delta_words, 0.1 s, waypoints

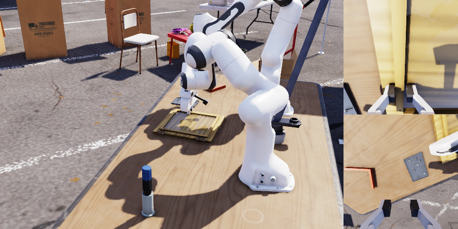R 161 660 2125, -1 100 0, -72 -1 -69, 32. L 98 871 1905, 2 100 0, -35 0 -94, 17. Camera 901, 0 43 91, 100 0 0

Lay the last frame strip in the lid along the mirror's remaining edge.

R up 1 cw 1 L away 4 tipaway 0 close 1
